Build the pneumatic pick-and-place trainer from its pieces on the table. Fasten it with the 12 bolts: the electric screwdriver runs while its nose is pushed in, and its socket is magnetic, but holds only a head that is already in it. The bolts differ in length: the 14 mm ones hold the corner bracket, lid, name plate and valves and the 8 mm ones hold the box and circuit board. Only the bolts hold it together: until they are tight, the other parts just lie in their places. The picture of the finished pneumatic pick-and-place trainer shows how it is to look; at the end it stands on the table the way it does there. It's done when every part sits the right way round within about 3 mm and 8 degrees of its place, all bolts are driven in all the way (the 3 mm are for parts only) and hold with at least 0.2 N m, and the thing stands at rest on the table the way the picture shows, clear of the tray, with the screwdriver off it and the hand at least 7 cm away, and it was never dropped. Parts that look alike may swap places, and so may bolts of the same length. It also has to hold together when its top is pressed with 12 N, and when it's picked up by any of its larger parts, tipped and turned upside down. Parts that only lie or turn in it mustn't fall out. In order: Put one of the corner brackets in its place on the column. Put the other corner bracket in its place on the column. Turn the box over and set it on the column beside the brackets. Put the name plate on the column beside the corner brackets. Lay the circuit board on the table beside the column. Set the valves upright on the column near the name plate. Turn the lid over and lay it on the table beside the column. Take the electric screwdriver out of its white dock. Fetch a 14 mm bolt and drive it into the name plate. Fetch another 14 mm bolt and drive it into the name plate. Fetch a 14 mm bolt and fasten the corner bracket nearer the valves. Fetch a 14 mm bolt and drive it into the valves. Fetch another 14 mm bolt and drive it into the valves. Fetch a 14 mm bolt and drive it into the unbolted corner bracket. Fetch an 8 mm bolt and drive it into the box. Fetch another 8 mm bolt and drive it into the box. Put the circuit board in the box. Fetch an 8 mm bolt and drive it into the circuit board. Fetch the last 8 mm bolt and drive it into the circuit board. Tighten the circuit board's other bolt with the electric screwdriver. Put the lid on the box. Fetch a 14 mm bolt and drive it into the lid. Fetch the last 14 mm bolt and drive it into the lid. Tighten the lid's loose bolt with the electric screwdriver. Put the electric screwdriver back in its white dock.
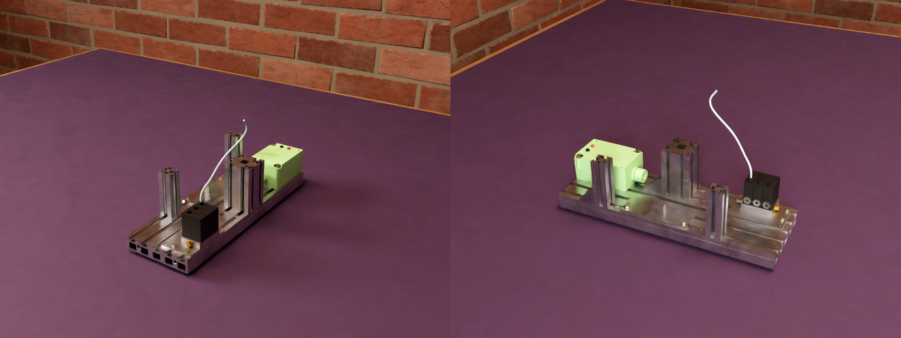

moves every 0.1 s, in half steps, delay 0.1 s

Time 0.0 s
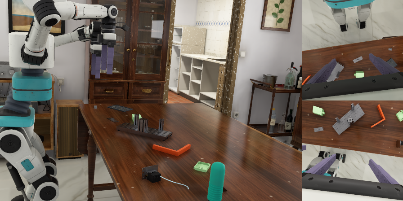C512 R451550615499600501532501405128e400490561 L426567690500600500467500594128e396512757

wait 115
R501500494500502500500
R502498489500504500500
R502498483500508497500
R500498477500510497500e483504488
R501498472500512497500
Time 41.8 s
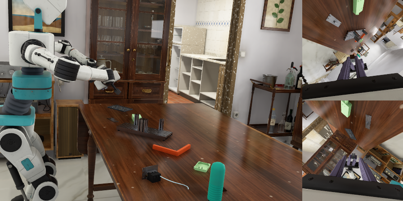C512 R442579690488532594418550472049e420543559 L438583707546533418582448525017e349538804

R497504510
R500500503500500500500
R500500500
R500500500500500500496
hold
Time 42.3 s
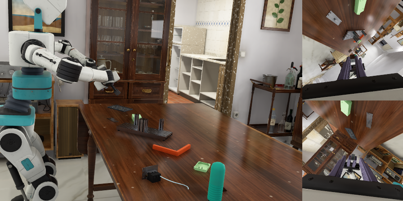C512 R442580693488532594417550473052e422544561 L439582706548533419582451529017e349537804

hold
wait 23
R500500500500500500493
R499502506
R497506512500500500480
R494510525
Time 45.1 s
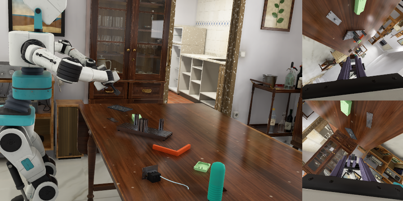C512 R442580694488532594417550473042e422544562 L439582706548533419582451529017e349537804

R492514536500500500496
R492512539
R495512534
R498508524
R499506518
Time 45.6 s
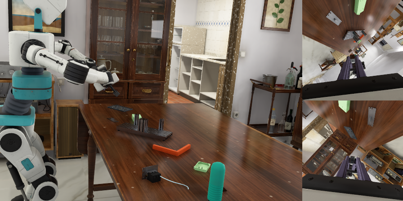C512 R440584703488532594417549473027e428547569 L439582706548533419582451529017e349537804

R498504511
hold
hold
R500500500500500500473
R500500500
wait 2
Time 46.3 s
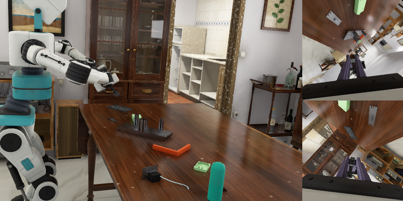C512 R440584704488532594417549473017e429547570 L439582706548533419582451529017e349537804

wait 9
L500500500500500500515
L500500500500500500509
hold
hold
hold
hold
hold
hold
L500498503
L494496509
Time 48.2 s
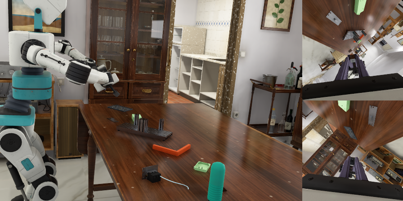C512 R440584704488532594417550473016e429547570 L439582706548533419582451529026e349537804

L487492520500500500506
L478486534
L474482545500500500516
L472480549
L476482541500500500520
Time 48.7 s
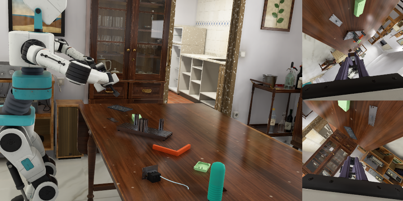C512 R440584704488532594417549473016e429547570 L435579713548533419582451529026e341536806

L483488528
L491494514
hold
hold
L500500500
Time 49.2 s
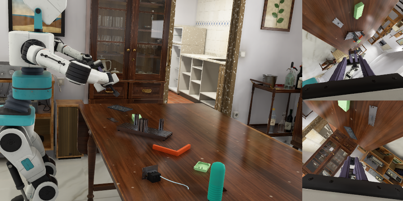C512 R440584704488532594417550473016e429547570 L431576720548533419582451529046e333535807

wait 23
L502500499 B499500497
R502500493500502500500 L504500495500502500500 B497500489
R504500482500504500500 L508500484500504500500 B495500479
R507500472500506500500 L511498474500506500500 B493500469
R509500468500508500500 L514498472500508500500 B490500460
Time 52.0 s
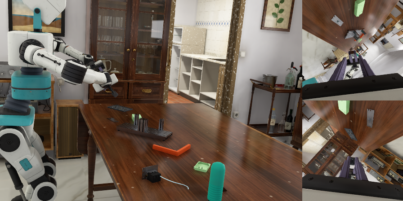C512 R440584699493532594416549477016e423546565 L432576715544532416583451525046e339535807

R509500468500508500500 L511500472500508500500 B488501452
R505498471500508500500 L508500471500508500500 B487501444
R502498473500508500500 L508500474500506500500 B485501437
R502500473500506500500 L506500475500506500500 B483501432
R499500476500506500500 L503500478502506499500 B482501427
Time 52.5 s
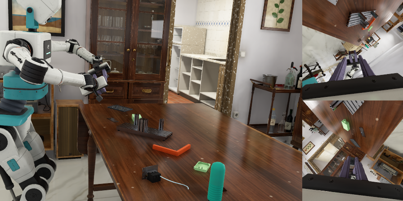C512 R439584668519532593413549500016e388545543 L435576686520532408587451502046e368535798

R497500482 L501500482502504499500 B482501424
R496500485500504500500 L499500486500502500500 B482501421
R497500490 L500500490500502500500 B481502421
R498500494 L501500494500502500500 B481502421
R500500500 B481501423
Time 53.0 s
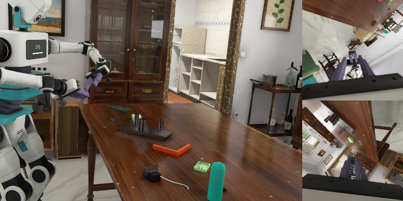C512 R420584629551532580419549531016e323544530 L423576647486533407582451470046e403535773

R502500503 L500500503 B482501426
R503500508e512494499 L500500507500498500500 B483501430
R507500512500498500500 L502500513500496500500e493492510 B485501435
R508498514500496500500 L506500515500496500500 B486501441
R509500516500494500500 L511498517500494500500 B488501449
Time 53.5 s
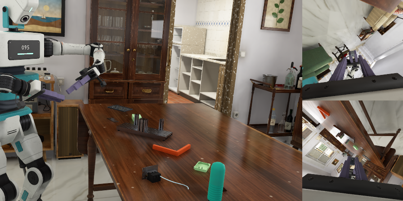C512 R400584609568532566429549550016e288543534 L407576626464533413573451452046e416535755

R515502519500494500500 L510502523500494500500 B490500457
R519500521500494500500 L514500525500492500500 B492500466
R520500523500492500500 L514502525500492500500 B494500475
R519500525500492500500 L515500526500492500500 B496500485
R521500527500492500500 L516500528500492500500
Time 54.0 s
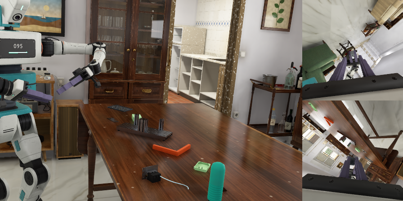C512 R389584603574532559434549556016e270544541 L398576619456533416568451445046e420534748

R520500523500492500500 L515500526500492500500 B504500498
R513500518500494500500 L512500519 B512500497
R506502505 B520500493
R501502494 L501502494 B527500490
R497500492500502500500 L497500492500502500500 B534500488
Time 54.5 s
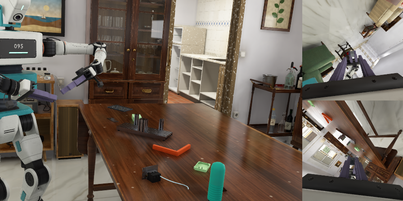C512 R396584603572532562432550554016e279546537 L404576619459533415569451447046e425534746

R495500494 L497500492 B541499486
R495502494500502500500 L497502492500502500500 B547499484
R497502492500502500500 L497502492 B553499482
R496500495500502500500 L498500494500502500500 B557499480
R498500497 L499500496 B561499479
